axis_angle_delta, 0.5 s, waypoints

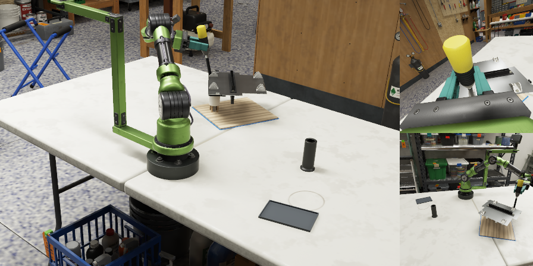R 466 269 1018, 65 -74 -19, -76 -65 -5, 35. Camera -1131 -1054 1618, 69 58 -43, 65 -76 3

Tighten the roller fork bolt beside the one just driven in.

position: 0.4 0.3 0.0; rotation: -0.23 0.92 -0.30 0.6; gripper: 2.5
